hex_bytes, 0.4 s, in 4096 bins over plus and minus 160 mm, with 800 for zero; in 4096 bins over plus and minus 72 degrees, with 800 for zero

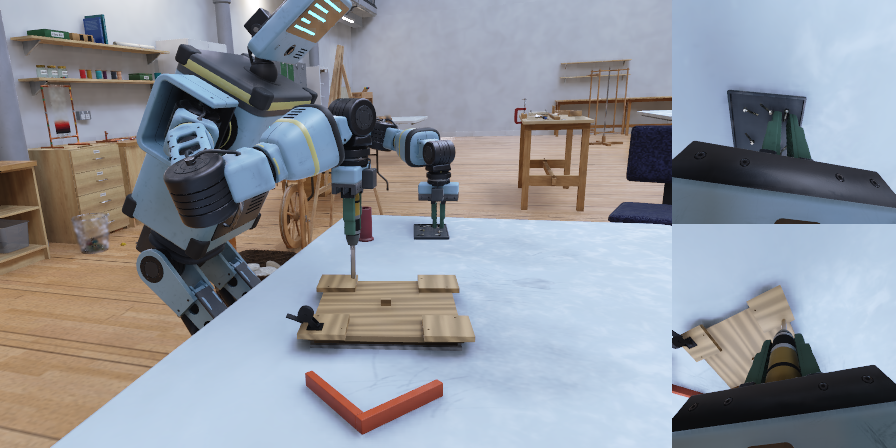R 23 244 953, -2 100 1, 31 0 95, 30. L 284 370 1430, 0 100 1, 96 0 -28, 9. Base. Camera 385, -1 24 97, 100 4 0

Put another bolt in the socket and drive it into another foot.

800800800800800800FED7FC80A7FF800800800FFC800800800
